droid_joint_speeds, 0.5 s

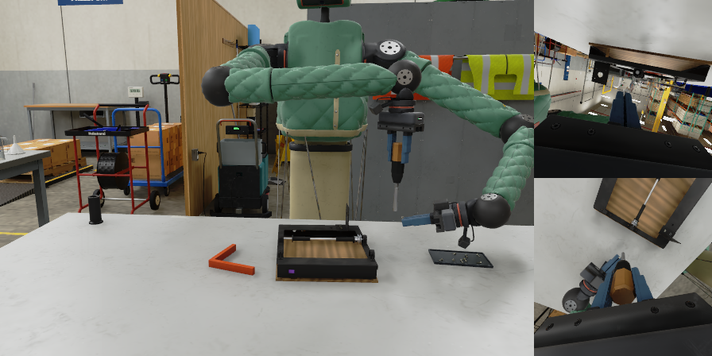R joints 80 10 -85 95 -100 93 -51, 706 192 284, 0 0 -100, -71 -70 0, 31. L joints 46 52 -69 87 145 -69 77, 709 225 108, -26 -93 -25, 96 -27 0, 2. Torso joints 776. Camera 1870 -38 475, -97 -10 -21, -10 99 0

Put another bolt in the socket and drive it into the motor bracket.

[0.00, -0.04, 0.00, -0.06, -0.01, 0.00, 0.05, 0.81, 0.00, 0.00, 0.00, 0.00, 0.00, 0.00, 0.00, 1.00, 0.000]
